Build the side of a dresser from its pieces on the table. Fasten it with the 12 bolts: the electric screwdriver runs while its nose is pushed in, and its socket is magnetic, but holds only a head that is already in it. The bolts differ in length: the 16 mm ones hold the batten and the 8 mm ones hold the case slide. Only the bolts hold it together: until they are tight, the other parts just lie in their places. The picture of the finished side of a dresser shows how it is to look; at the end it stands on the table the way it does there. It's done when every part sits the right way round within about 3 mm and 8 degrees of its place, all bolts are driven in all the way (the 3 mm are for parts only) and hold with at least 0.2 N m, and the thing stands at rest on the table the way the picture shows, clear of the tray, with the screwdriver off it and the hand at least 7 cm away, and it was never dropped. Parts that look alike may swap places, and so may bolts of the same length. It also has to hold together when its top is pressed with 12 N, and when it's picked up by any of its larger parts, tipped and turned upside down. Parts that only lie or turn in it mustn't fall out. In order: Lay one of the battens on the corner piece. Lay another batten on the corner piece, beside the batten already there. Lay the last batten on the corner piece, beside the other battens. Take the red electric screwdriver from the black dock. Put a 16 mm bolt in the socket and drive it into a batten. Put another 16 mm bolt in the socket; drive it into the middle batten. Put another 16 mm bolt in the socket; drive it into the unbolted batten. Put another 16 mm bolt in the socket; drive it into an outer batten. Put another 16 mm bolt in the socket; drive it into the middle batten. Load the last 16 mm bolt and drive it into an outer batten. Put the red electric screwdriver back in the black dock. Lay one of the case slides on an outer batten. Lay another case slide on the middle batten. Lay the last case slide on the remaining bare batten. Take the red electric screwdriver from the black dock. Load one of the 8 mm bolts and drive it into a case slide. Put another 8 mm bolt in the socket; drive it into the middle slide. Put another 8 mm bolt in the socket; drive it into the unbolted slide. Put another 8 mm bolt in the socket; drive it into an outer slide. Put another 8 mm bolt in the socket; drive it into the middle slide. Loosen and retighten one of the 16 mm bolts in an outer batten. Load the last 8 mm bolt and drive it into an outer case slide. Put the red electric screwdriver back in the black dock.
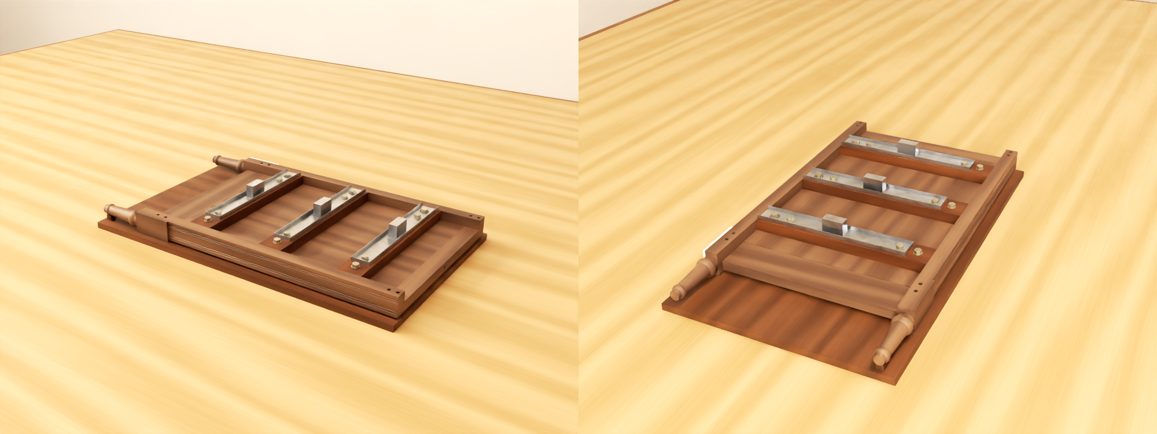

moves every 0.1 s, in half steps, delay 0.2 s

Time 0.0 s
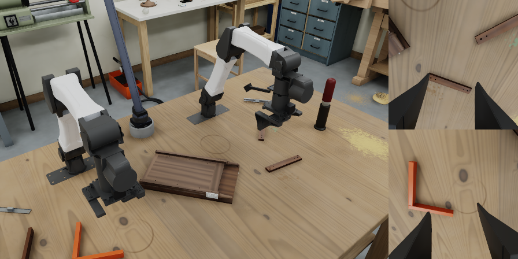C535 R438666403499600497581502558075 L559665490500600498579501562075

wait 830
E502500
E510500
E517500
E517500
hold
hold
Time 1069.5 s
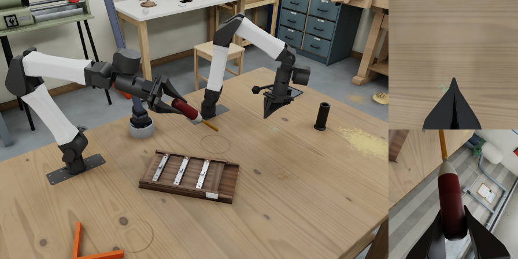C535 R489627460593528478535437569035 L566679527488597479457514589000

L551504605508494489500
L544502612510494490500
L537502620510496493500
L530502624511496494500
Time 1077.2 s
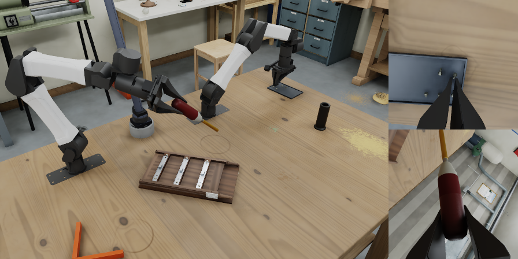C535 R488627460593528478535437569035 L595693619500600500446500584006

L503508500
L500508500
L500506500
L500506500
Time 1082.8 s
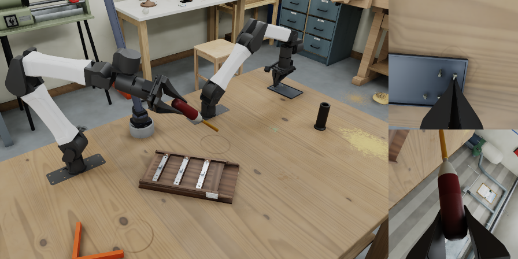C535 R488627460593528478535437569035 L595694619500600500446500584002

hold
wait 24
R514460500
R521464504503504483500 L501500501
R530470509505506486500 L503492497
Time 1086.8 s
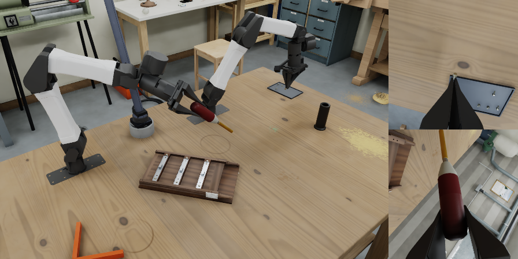C535 R502637471589535470546432557035 L601678583512599490442515580002

L467490390483496495500
L462492393482496496500
L453496390482496496500
L450496388480496497500
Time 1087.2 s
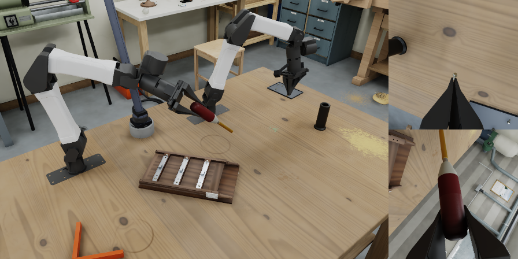C535 R502637471589535470546432557035 L597675561517597480440526576002

L449496389480496500500
L449496392480498503500
L450502393479498505500
L449506392479498505500
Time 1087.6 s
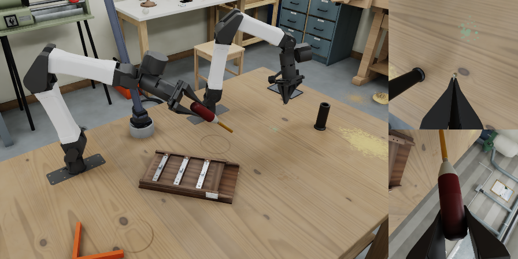C535 R502637471589535470546432557035 L588674540519593469439536570002

L442508393479498507500
L432508398479500510500
L421510406479500513500
L412512415480502514500
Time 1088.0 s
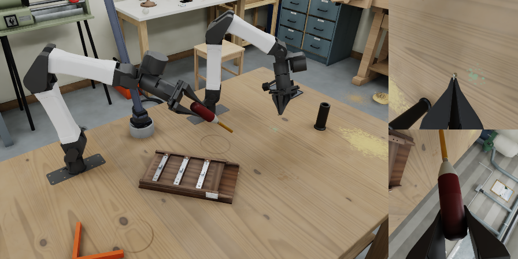C535 R502637471589535470546432557035 L578674520516589457437543565002

L406514425480502517500
L403514431480502517500
L399512438483504520500
L396506444485506521500
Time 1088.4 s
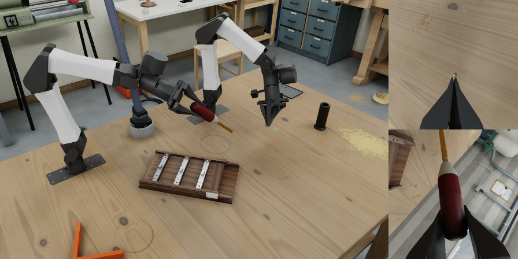C535 R502637471589535470546432557035 L562676503507583445434545560002

L399500452486506523500
L407494460489504520500
L432486473492502514500
L453480482496502510500
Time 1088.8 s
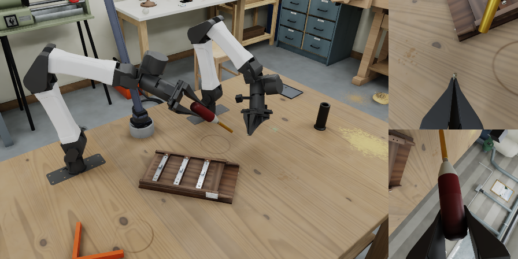C535 R502637471589535470546432557035 L543677493494577437430542558002

L474480489
L484486493
hold
L499496499
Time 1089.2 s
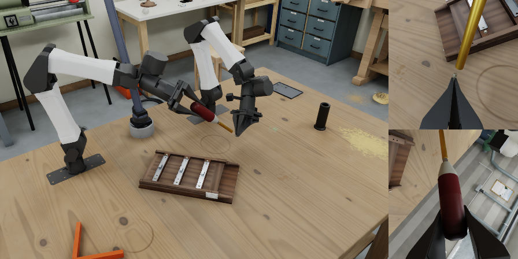C535 R502637471589535470546432557035 L533674489488575435428539558002

hold
hold
hold
hold
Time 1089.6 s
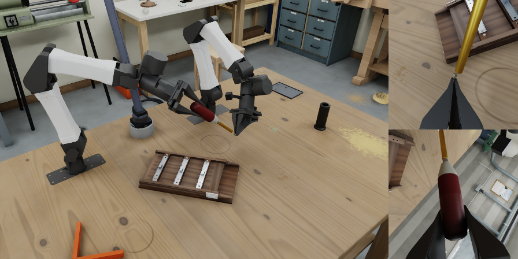C535 R502637471589535470546432557035 L532673488488575435428538557002

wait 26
L499498501500498500500
L496494501496496499500
L493492502496494499500
L493492502496494499500
L496492501497496497500
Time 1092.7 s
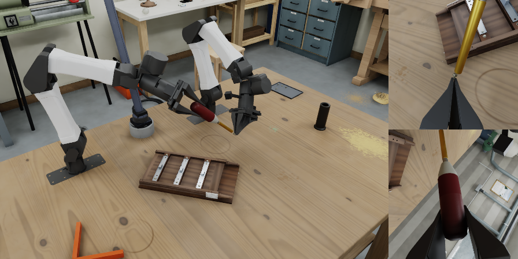C535 R502637471589535470546432557035 L532672488489574433427540556002

L497494500497496497500
L497496500
L497498500
L499496499
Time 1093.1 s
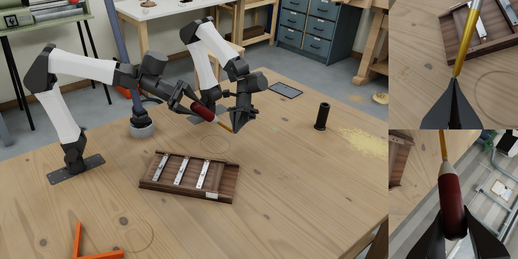C535 R502637471589535470546432557035 L531671489492572432426542553002

L499496501
hold
L499500499
hold
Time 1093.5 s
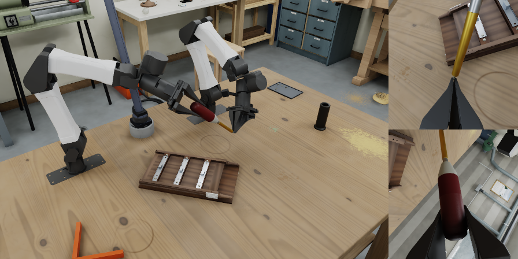C535 R502637471589535470546432557035 L530671489492572431426542553002

L500500500
L500498503496496499500
L500498500489488495500
L499500499
R516462498 L499500499501500501500
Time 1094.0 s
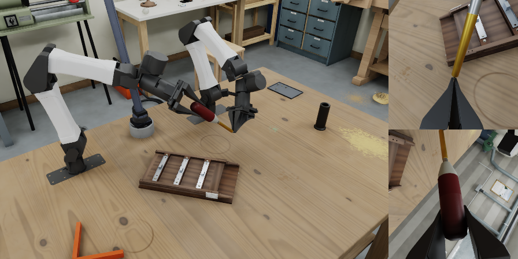C535 R502637471589535470546432557035 L530670489494571430425543551002

L497500500513514507500
L496498501519520510500
L496498501511516508500
L497498500499502501500
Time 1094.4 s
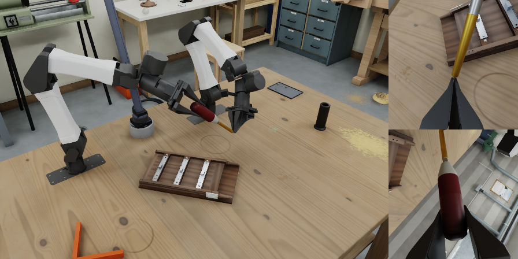C535 R502637471589535470546432557035 L530670488492573432426542553002

L496498499490492496500
L497496500491492497500
hold
hold
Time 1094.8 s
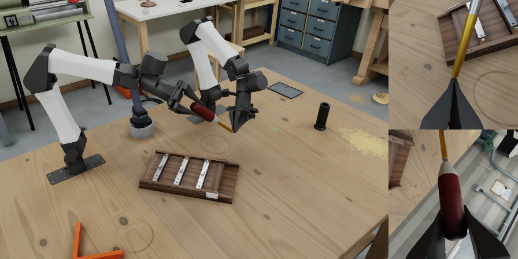C535 R502637471589535470546432557035 L530670489492573432426542553002

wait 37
L499498499497500500515
L499498499497500500509
hold
hold
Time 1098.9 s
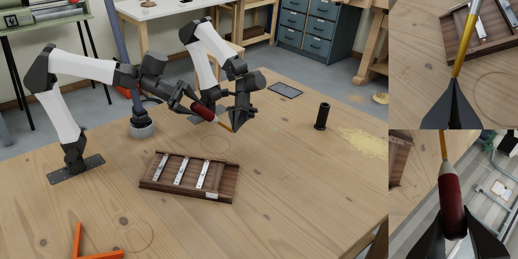C535 R502637471589535470546432557035 L530670489493572431426542552009

L497496500
L499496504
L500494511501502501500
R517462500501502484500 L502490518503508497500
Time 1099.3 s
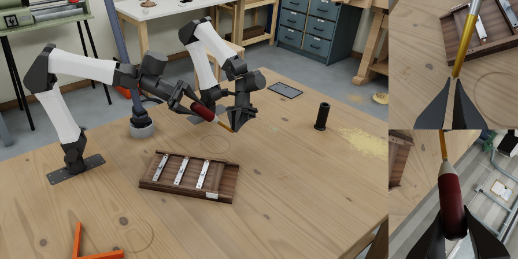C535 R502637471589535470546432557035 L530670489493572431426543552011

R516462501497496489500 L503484520503516494500
R511466503489488497500 L497480514503530489500
R504470510479478507500 L489480503501544484503
R497474511468468516500 L474482486500560477500
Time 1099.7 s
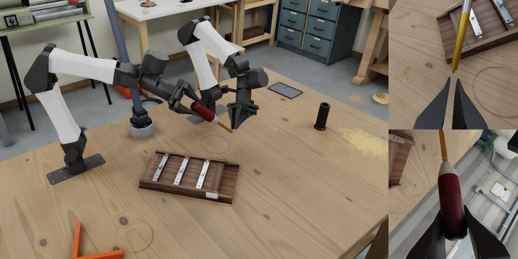C535 R502636472589536471546435560035 L530668492490573433431544557011

R489476514459460522500 L466486472498572473497
R483476514458454523500 L464490465498576473500
R478474512458450523500 L466492464497576475500
R475468512461446523500 L467496462493576476497
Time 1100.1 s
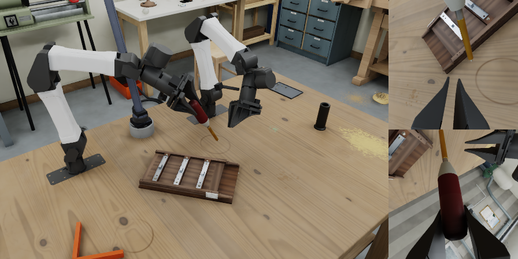C535 R498637473585549481541461582035 L526665489477576439466552578011

R475468509464448520500 L467500462491576478500
R482476505470452513500 L465504461490576479500
R490486499479462507500 L463508461488576480500
R501498493486474500500 L461514462487576482500
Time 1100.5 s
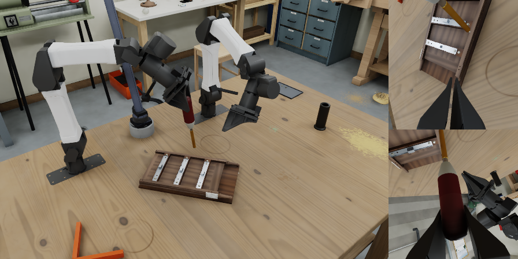C535 R491636475576565495514491599035 L519664481462579452516557581006

R510504490493486496500 L460518464486576483500
R515504490496494493500 L460520464486576486504
R517498494 L458524462483578489497
R518492495 L457530464481578490497
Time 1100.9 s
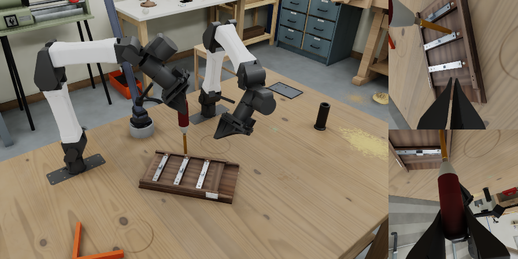C535 R488638474572570501499500600035 L512667474451581467558559556006

R517490497 L453536465480578492500
L446540467480580495497
L443546470480578497500
L447550474482570499500
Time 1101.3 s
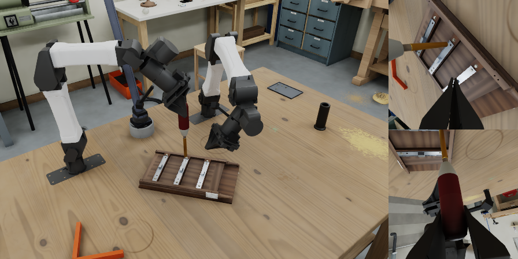C535 R488640473571570500499501600035 L503673467444581484580558513003

L456552479486556500500
L467552485489540500500
L477546492493524502500
L490532496
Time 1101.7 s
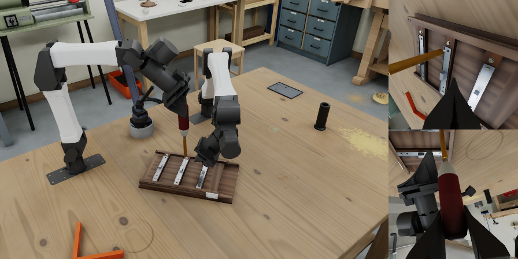C535 R488640473571570500499501600035 L494682462441581500578556472000

L497520497
L499510499
L500506500
hold
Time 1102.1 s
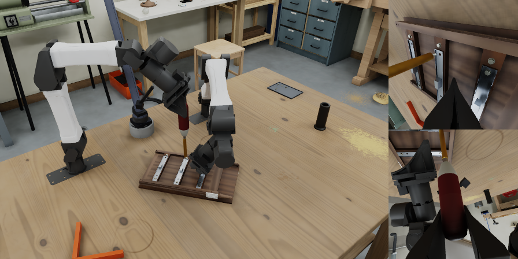C535 R488640473571570500499501600035 L492688462441581503575556466000

hold
hold
hold
hold
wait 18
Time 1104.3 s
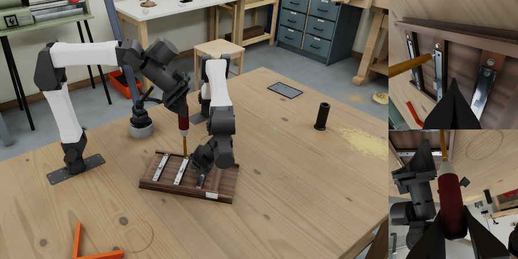C535 R488640473571570500499501600035 L492688462441581503575556466000

hold
hold
hold
hold
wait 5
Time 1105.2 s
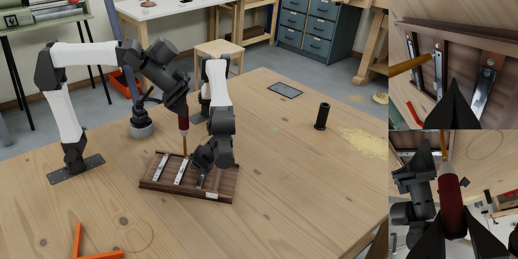C535 R488640473571570500499501600035 L492688462441581503575556466000

hold
hold
hold
hold
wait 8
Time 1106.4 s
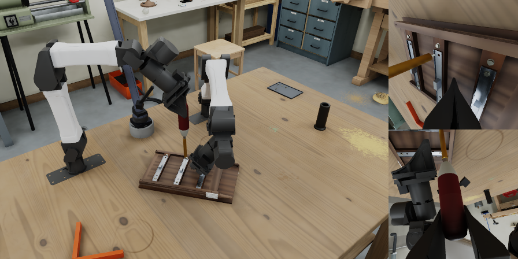C535 R488640473571570500499501600035 L492688462441581503575556466000

hold
hold
hold
hold
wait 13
